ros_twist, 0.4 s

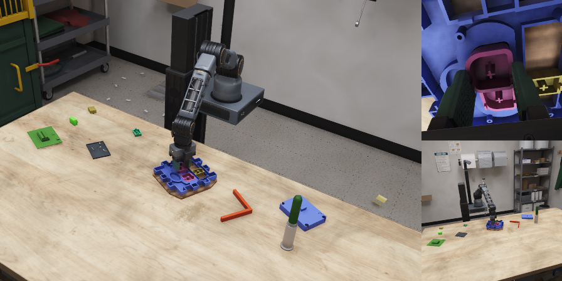R 159 -540 817, 0 0 -100, 42 91 0, 42. Base. Camera 975 -1846 1964, -39 74 -55, 86 51 8

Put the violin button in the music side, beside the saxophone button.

twist: {linear: {x: 0.000, y: 0.001, z: -0.018}, angular: {x: 0.00, y: 0.00, z: 0.00}}
gripper: {position: 0.032}
cmd_vel: {linear: {x: 0.000, y: 0.000}, angular: {z: 0.000}}
